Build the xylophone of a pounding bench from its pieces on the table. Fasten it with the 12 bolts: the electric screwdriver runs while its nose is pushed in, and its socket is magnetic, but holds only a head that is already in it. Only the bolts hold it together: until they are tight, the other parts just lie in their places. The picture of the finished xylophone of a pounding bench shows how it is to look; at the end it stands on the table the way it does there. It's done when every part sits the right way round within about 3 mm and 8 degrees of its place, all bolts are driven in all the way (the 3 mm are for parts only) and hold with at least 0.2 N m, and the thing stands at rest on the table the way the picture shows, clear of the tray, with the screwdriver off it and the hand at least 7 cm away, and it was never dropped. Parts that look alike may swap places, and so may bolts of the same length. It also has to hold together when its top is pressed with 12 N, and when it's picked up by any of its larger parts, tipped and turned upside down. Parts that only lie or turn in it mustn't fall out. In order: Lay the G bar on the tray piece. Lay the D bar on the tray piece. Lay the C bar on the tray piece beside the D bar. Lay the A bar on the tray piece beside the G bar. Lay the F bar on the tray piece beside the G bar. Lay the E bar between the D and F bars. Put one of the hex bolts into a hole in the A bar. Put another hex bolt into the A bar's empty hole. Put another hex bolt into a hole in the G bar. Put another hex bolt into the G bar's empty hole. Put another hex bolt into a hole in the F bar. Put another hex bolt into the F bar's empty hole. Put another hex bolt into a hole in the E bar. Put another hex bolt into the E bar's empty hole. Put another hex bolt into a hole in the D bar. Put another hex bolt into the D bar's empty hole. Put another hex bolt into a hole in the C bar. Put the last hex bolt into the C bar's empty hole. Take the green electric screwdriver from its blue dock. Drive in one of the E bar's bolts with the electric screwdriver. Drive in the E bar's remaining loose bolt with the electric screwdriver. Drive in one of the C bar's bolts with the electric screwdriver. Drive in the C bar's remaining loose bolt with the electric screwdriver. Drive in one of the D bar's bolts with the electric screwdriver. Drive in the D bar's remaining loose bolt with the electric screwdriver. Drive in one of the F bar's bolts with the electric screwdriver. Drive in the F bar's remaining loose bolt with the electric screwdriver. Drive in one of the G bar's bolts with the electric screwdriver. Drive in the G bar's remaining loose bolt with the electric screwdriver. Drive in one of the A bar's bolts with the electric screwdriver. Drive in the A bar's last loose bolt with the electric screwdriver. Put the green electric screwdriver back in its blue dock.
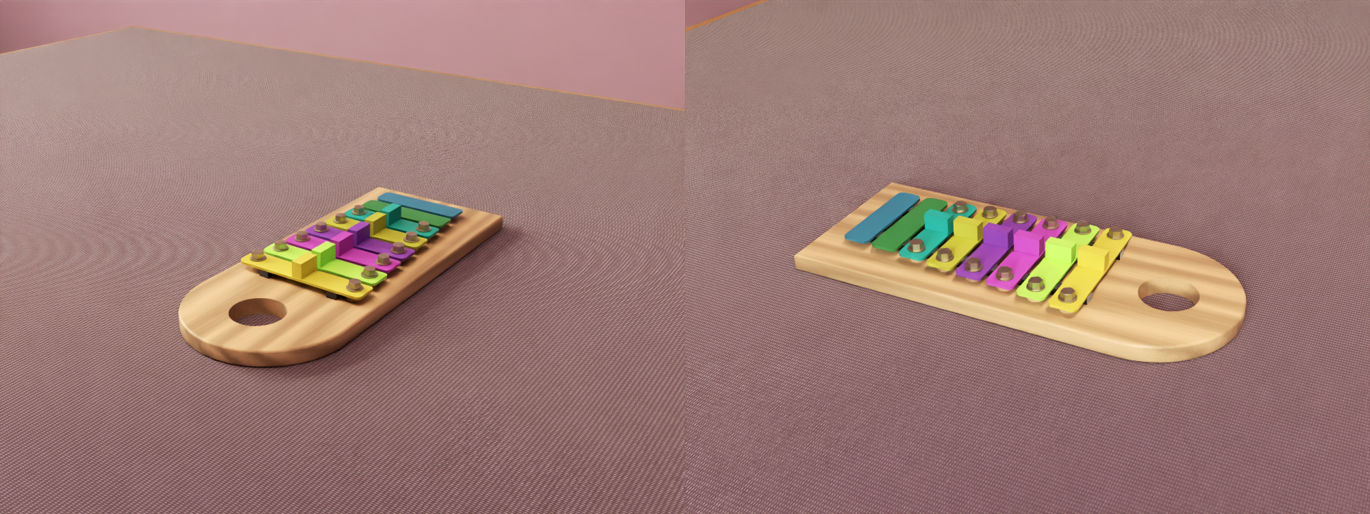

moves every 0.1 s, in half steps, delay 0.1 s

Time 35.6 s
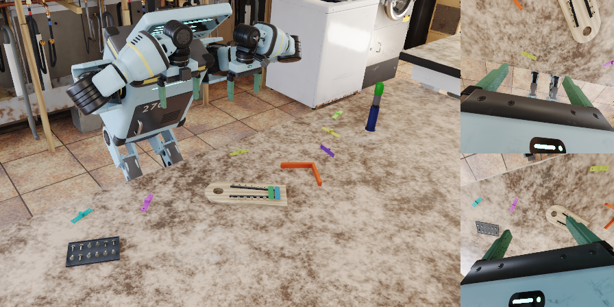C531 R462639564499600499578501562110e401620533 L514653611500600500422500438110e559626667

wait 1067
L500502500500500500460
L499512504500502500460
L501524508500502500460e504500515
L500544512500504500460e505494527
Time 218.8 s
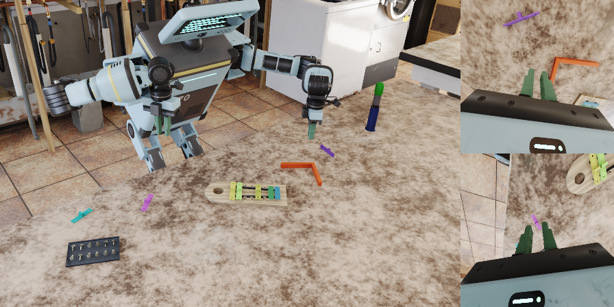C531 R445668558500600499590500457020e370635554 L582697616500600500495500400014e587655692

R454532472500536500500
R456534472500536500500
R454534472500538502500
R452532471500538502500
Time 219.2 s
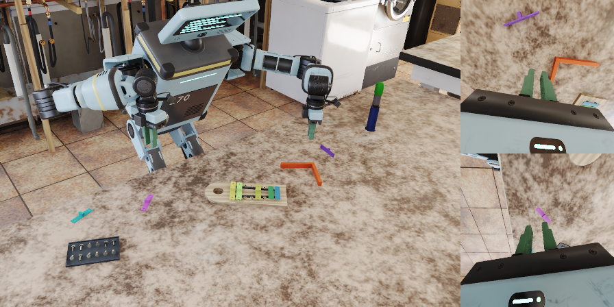C531 R435675552500600500575500434020e360640559 L582697616500600500495500400014e587655692

R452532471500536500500
R452534473500536500500
R454534474500536500500
R454532474500536500500
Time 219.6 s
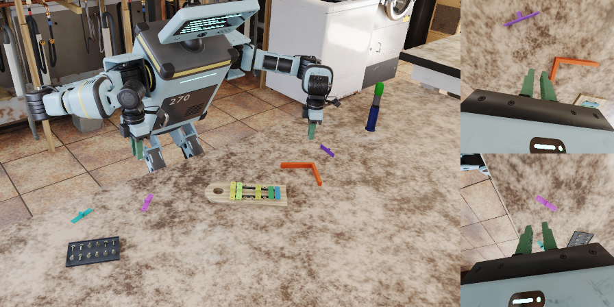C531 R425683546499600500554500416020e351644565 L582697616500600500495500400014e587655692

R452530471500536500500
R452530471500538500500
R452530473500538500500
R451532475500536500500
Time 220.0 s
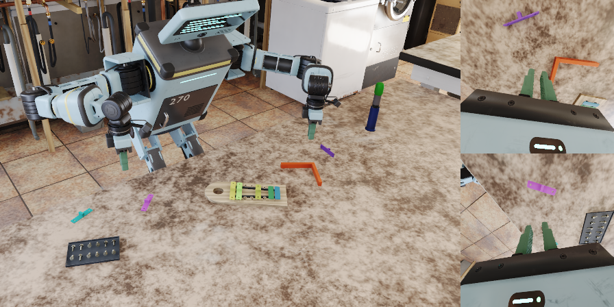C531 R415689540500600500528501404020e344646572 L582697616500600500495500400014e587655692

R451532475500536500500
R452532473500536502500e479514525
R452534471498536500500 Le502496502
R452534473498536500500
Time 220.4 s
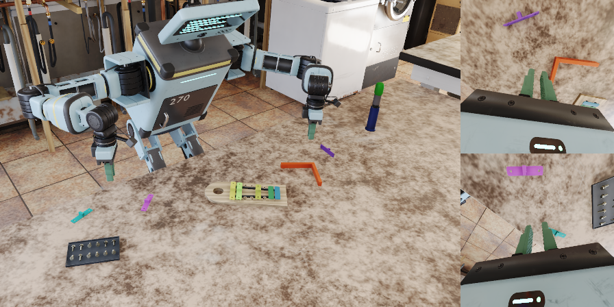C531 R404697535499600501502501400020e340649577 L582698616500600501495501400014e587656692

R452532473500536500500
R452534473500538500500e489510516
R452534471500538500500
R454532474500536500500 L500500500
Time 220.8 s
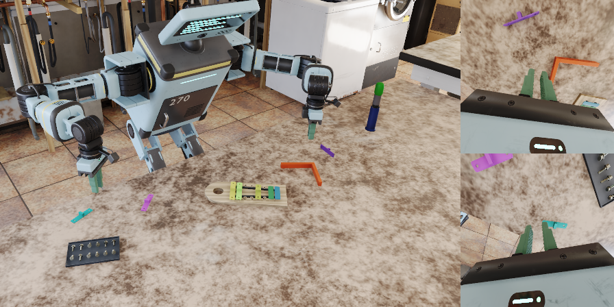C531 R394704529500600501474500404020e337650581 L582698616500600501495501400014e587656692

R458532474500532500500
R461534477500530502500
R471534483500524502500
R480534488498516500500
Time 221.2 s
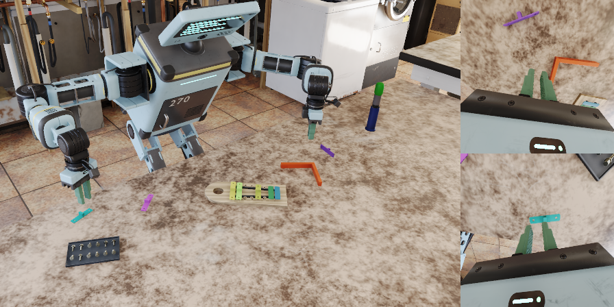C531 R385711524499600501451501413020e336649582 L582697616500600500495500400014e587656692

R491530492498508500500
R496522497
R500514500500500500500
hold
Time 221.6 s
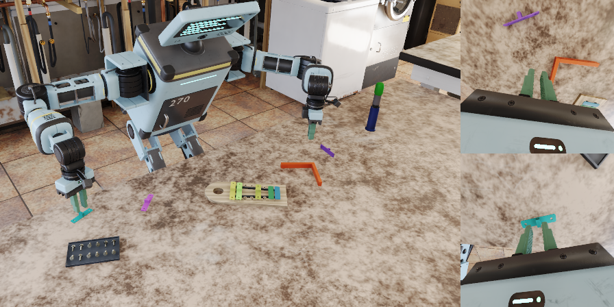C531 R383717523500600500447500415020e336649582 L582697616500600500495500400014e587656692

hold
hold
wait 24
R500504498
R501508496
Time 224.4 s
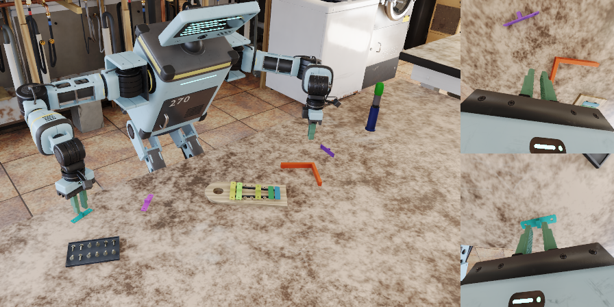C531 R383717522500600500447500415020e336649582 L582697616500600500495500400014e587656692

R501514496
R499518496
R498516498
R500512500
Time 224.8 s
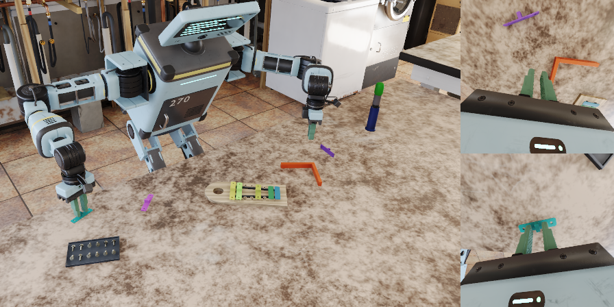C531 R383721522500600500447500415020e337650581 L582697616500600500495500400014e587656692

hold
hold
R500500500500500500480
hold
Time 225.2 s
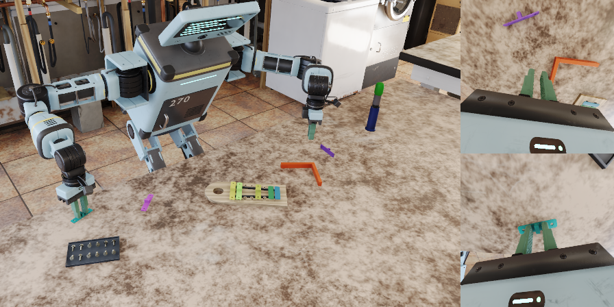C531 R383721522500600500447500415016e337650581 L582697616500600500495500400014e587656692

hold
hold
hold
R500496500
R502488500
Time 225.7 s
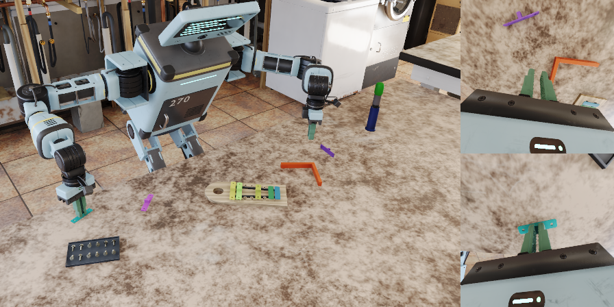C531 R383721522500600500447500415007e337650581 L582697616500600500495500400014e587656692

R504476501
R504466501
R513462504
R531466507500498500500
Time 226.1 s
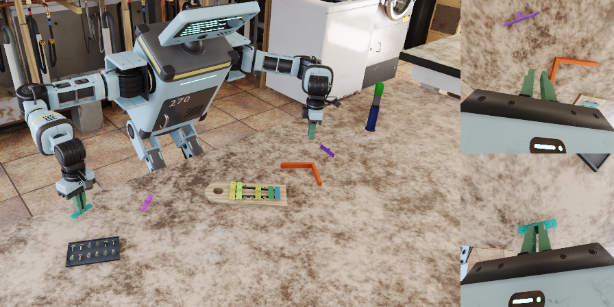C531 R385715522500600500447500415007e337649581 L582697616500600500495500400014e587656692

R555470512500494500500
R575476515500492500500
R588482517500492500500
R592486518500490500500
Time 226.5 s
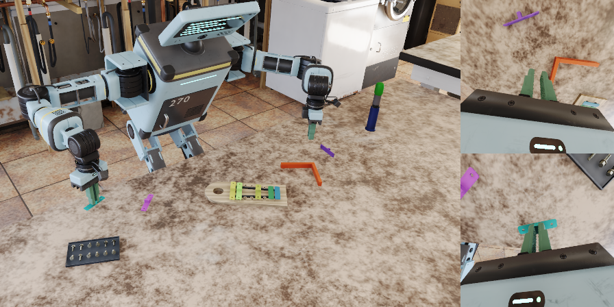C531 R399709525500600500451500413007e341649575 L582697616500600501495501400014e587656692

R594488520502490500500
R596488523502490498500
R596488521500490498500
R596490519500490500500e558496449
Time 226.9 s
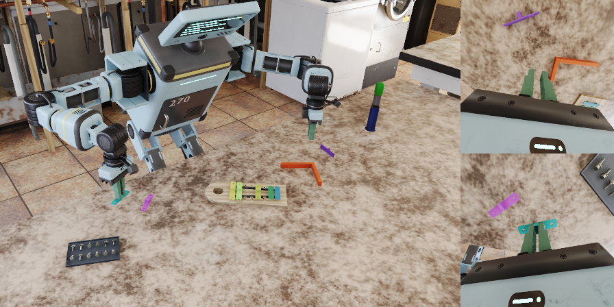C531 R419707530500600500458500409007e351650565 L582697616500600501495501400014e587656692

R598492519500492500500
R597492517500492500500
R598494519500490500500
R598492519500490498500e579494457
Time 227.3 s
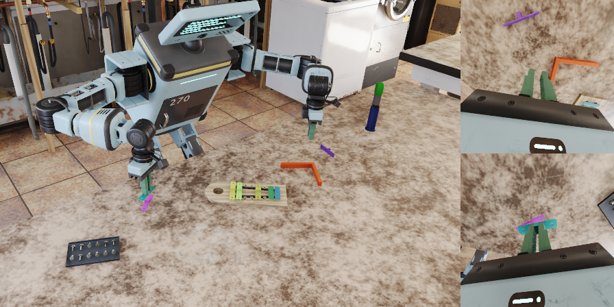C531 R440705534499600500464500407007e367650554 L582698616500600501495501400014e587655692

R600494521500490498500
R598494521500492500500
R602496522500490500500
R600500521500490500500
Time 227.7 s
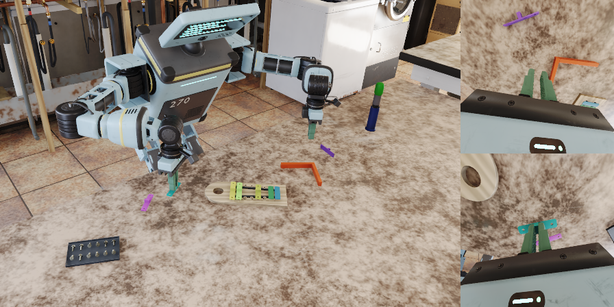C531 R462704538499600501471500404007e386649547 L582697616500600500495500400014e587656692

R600500521498490498500
R596502519498490498500
R596504519500490500500
R599502517500492500500e599496501
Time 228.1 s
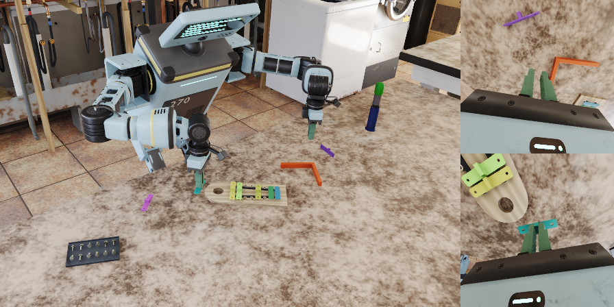C531 R483704542499600500478500402007e406649544 L582697616500600501495501400014e587656692

R601502517500492498500
R598502519498490498500
R596506521498490500500
R599506523500490500500
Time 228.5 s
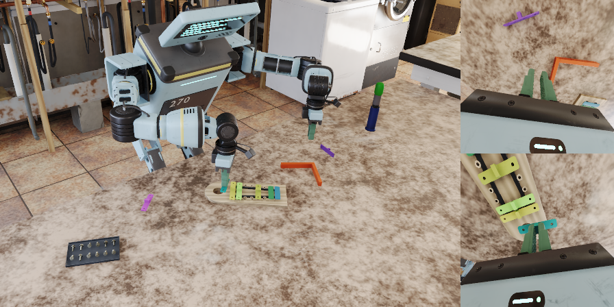C531 R504705547499600500485500401007e428649547 L581698616500600501495501400014e587656692

R599508523500490498500
R598508523498490498500
R588510519498492500500
R577514515500494500500
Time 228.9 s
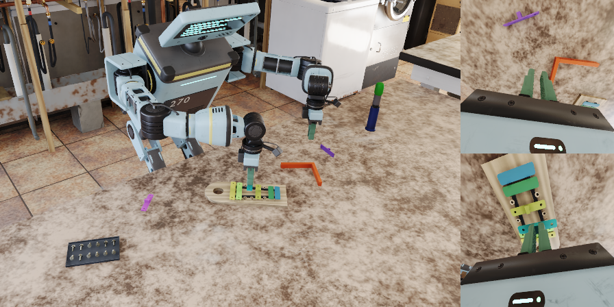C531 R525707552499600500492500400007e449651555 L582697616500600501495501400014e587656692

R557520510500494498500
R535522506
R516522501
R504518499
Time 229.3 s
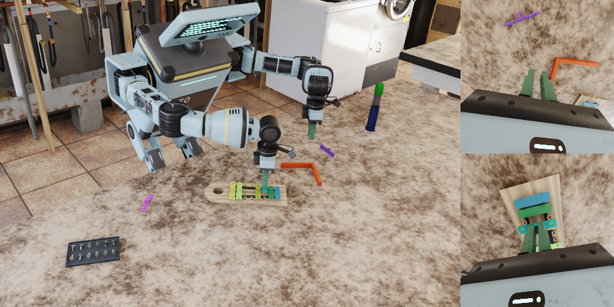C531 R534711553500600501494501400007e457653561 L582697616500600501495500400014e587656692

R500512498
hold
hold
hold
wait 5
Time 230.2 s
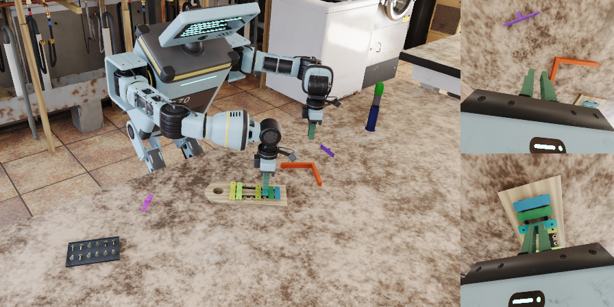C531 R534713553500600500494500400007e457654562 L582697616500600500495500400014e587656692

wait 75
R500504502500498502500
R500510502
R500514502
R498514500
R500512500
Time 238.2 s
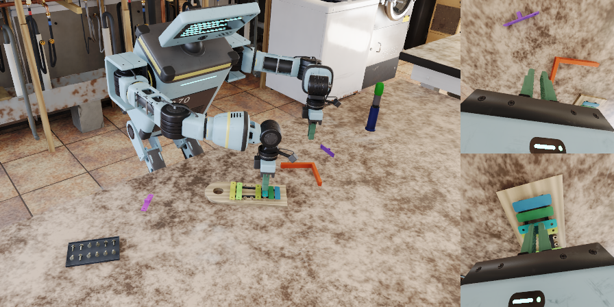C531 R534715553499600500495500400007e458655562 L582697616500600500495500400014e587656692

R500510500
R500506500
R500504500500500500514
R500504500500500500507
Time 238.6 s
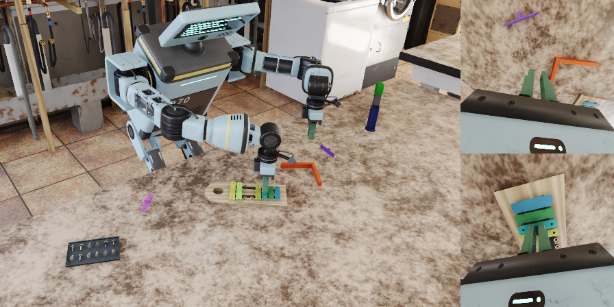C531 R534717553499600500495500400007e458656562 L582697616500600500495500400014e587656692

hold
R500500500
L500500500500500500506
R500494500 L504502503497498504500
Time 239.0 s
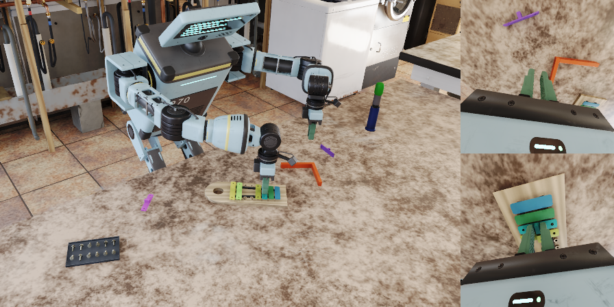C531 R534717553499600500495500400014e458656562 L582697616500600500495500400015e587656692

R500488500 L509502506497496508500
R496478499 L516504511494490513500
R490468496 L522506514493486519500
R477460492 L528510517490484523500
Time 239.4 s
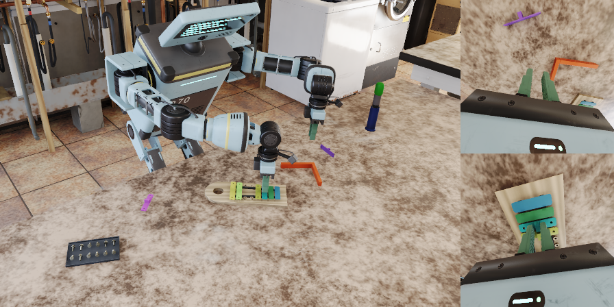C531 R533714553499600500495500400014e457654561 L584698618493600497500497400020e588657696

R462458485 L531512518489484527500
R443462480 L531512520489482529500
R426466473e426476459 L531514520491482529500
R416470471 L531516520493482529500
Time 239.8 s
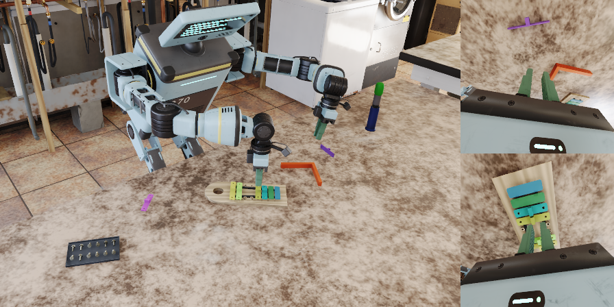C531 R524705550500600500495500400014e445649553 L590701622474596487514491401020e588660704

R414472471 L531516518493482529500
R410476468 L533518520495482532500
R411478464 L533516520495482532500
R410484466 L529518517495484532500
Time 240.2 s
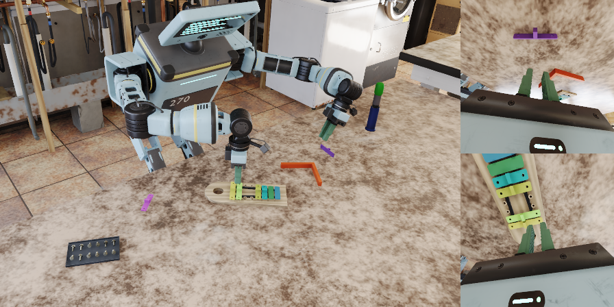C531 R505699543500600500495500400014e426646546 L597704626455587478529491405020e587663707

R408488468 L529520517497486532500
R412494471500500500500 L526522517497486530500
R416498471 L524524516498488526500
R429500476 L518526511499490520500
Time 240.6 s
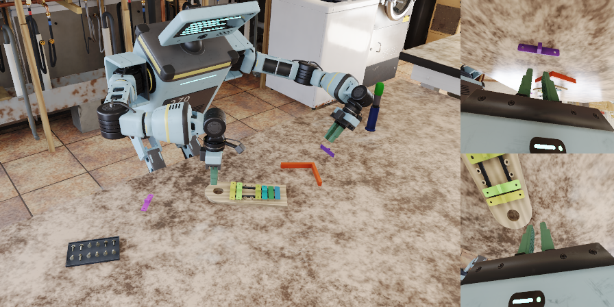C531 R485697536500600500495500400014e407646544 L603709630440574470541496409020e586667705

R448500481e453494502 L511528508500494514500
R471500489 L507528505501496508500
R490500496 L504524503
L500516500
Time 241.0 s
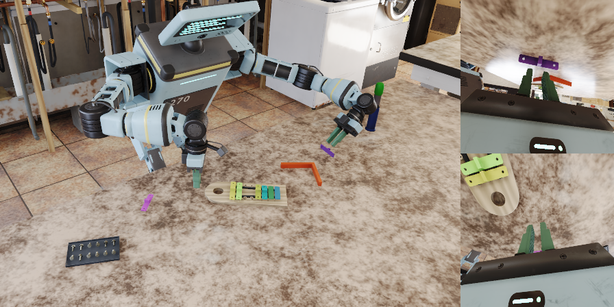C531 R476697533500600500495500400014e400646544 L606714631434568467545500411020e586670702

hold
hold
hold
hold
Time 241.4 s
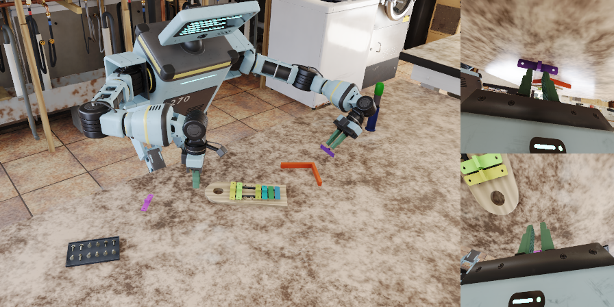C531 R476697533500600500495500400014e400646544 L606715631435568467545500411020e585670702

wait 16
L502502500
L502506500
L500510500
L500516500
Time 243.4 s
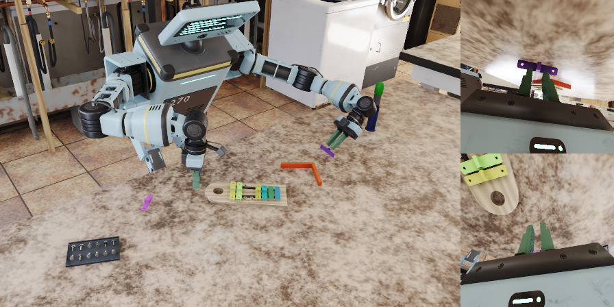C531 R476697533500600500495500400014e400646544 L606717631435568467545500411020e585671701

L500518498
L500518498
L500512500
L500506500
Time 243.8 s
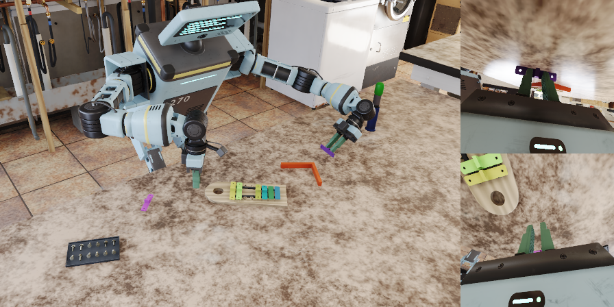C531 R476697533500600500495500400014e400646544 L606720631434568467545500411020e585672700

hold
L500500500500502500480
hold
hold
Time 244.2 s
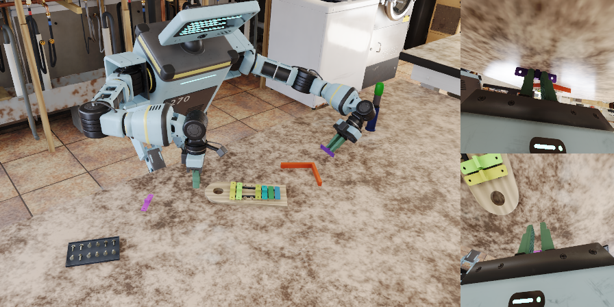C531 R476697533500600500495500400014e400646544 L606720631434568467545500411007e585672700

hold
hold
L500492500
L500482500
L500468500
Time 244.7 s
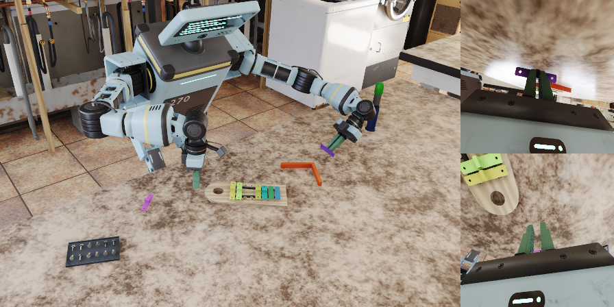C531 R476697533500600500495500400014e400646544 L606718631434568467545500410007e585672700

L500454500
L502446500
L500448502e508476512
L498454502
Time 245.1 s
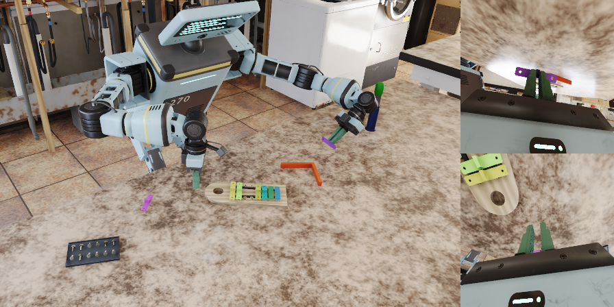C531 R476697533500600500495500400014e400646544 L606708631434568467545500411007e586667702

L500464502
L500478500
hold
hold
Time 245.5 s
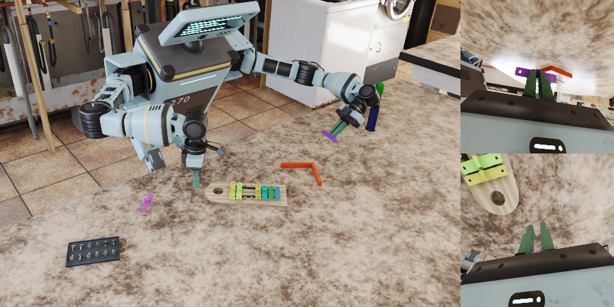C531 R476697533500600500495500400014e400646544 L606703631434568467545500411007e587665703

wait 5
B500499500
B500496500
B500493500
B500489500
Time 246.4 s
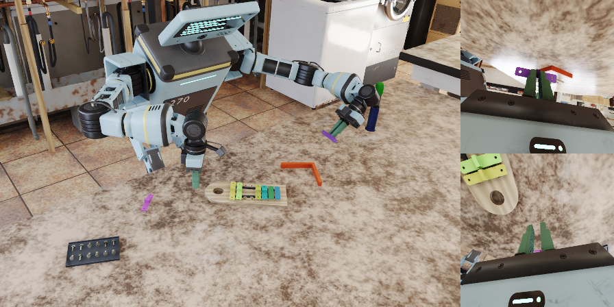C531 R475697532500600500495500400014e399646543 L605703631434568467545500411007e586665702

B500485500
B500482500
B500479500
B500476500
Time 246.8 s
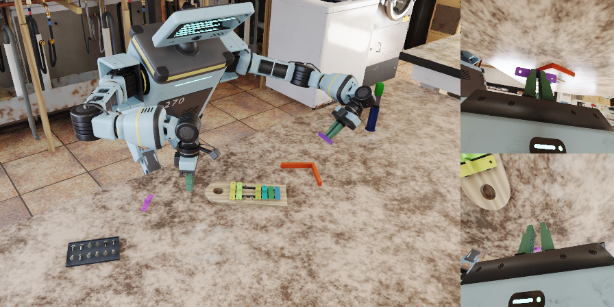C531 R469697527500600500495500400014e393646539 L599703626434568467545500411007e580665698

B500473500
B500470500
B500468500
B500466500
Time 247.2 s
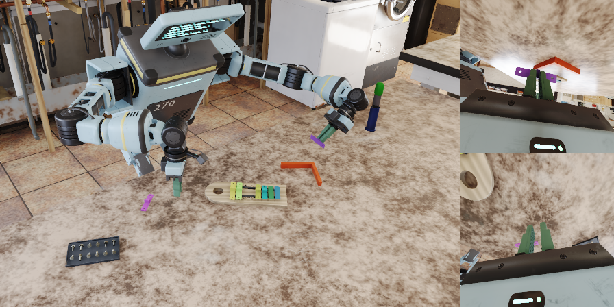C531 R459697519500600500495500400014e383646531 L589703618434568467545500411007e570665690

B500464500
B500463500
B500462500
B500461499
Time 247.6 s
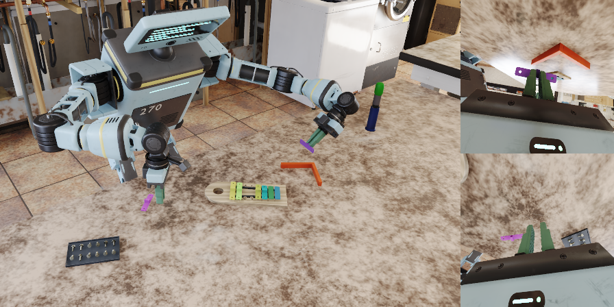C531 R447697509500600500495500400014e371646521 L577703608434568467545500411007e558665680

B500461499
B500461500
B500461500
B500462500
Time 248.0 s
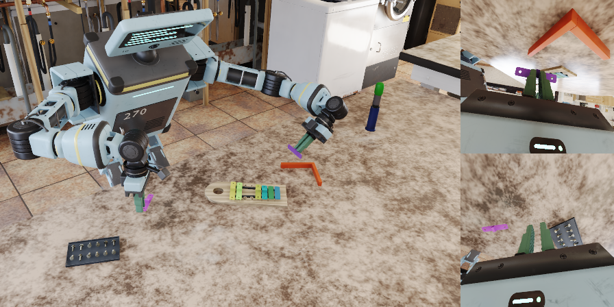C531 R433697499500600500495500400014e357646511 L563703597434568467545500410007e544665669

B500463500
B500464500
B500465500
B500468500
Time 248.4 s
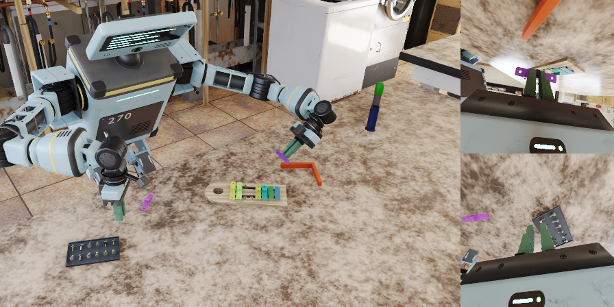C531 R421697489500600500495500400014e345646501 L551703587434568467544500410007e532665659

B500471500
B499473500
B499475500
B500478500
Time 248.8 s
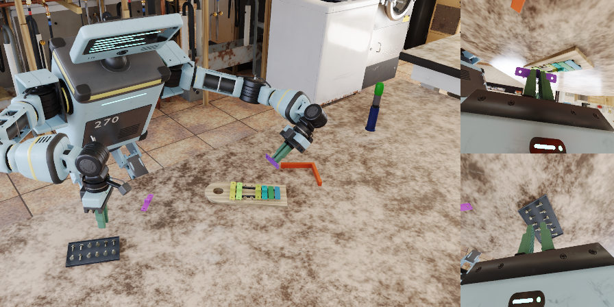C531 R411697482500600500495500400014e336646494 L541703580434568467545500410007e522665652

B500482500
B500485500
B500489500
B500492500
